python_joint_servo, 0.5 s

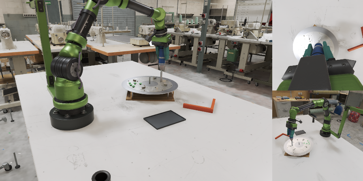R joints -29 32 -33 80 5 69 -44, 529 79 195, 26 8 -96, 31 -95 0, 37. Camera -172 -743 401, 51 79 -35, 84 -54 1
arm.servo_j([-0.512, 0.555, -0.572, 1.392, 0.092, 1.206, -0.774])
arm.gripper.move(0.037)

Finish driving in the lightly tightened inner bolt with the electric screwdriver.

arm.servo_j([-0.510, 0.560, -0.568, 1.407, 0.104, 1.184, -0.774])
arm.gripper.move(0.000)
